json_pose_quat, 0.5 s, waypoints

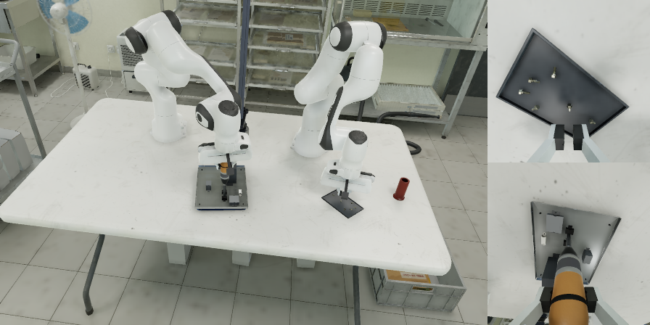R 497 8 183, -15 -6 -99, 33 -94 1, 35. L 416 491 40, -1 0 -100, -14 -99 0, 10. Camera 1648 196 1075, -80 -8 -60, -13 99 4
{"right": {"position": [0.497, 0.008, 0.183], "rotation": [0.019, 0.982, 0.168, -0.080], "gripper": 0.035}, "left": {"position": [0.416, 0.491, 0.040], "rotation": [0.002, 0.998, -0.069, -0.002], "gripper": 0.010}}

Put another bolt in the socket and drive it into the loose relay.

{"right": {"position": [0.496, 0.007, 0.178], "rotation": [0.017, 0.982, 0.168, -0.080], "gripper": 0.000}}
